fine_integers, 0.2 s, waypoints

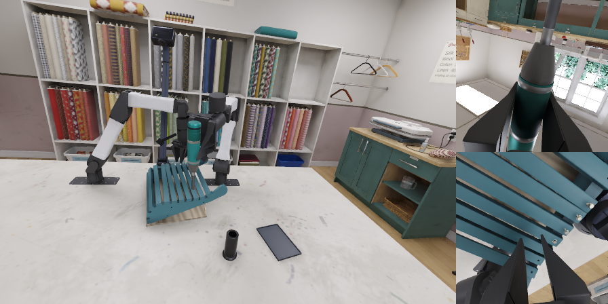R 87 84 134, 0 8 -100, -60 -80 -6, 24. L 423 143 307, 86 -48 -19, 49 87 -2, 37. Camera 990 135 556, -91 18 -37, 15 98 11
8739,8413,13419,-29112,9723,397,2400,42316,14292,30730,4320,17244,-3894,3726

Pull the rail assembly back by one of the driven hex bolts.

8421,8350,13384,-28431,11457,465,2399,42317,14292,30749,4319,17241,-3894,2726
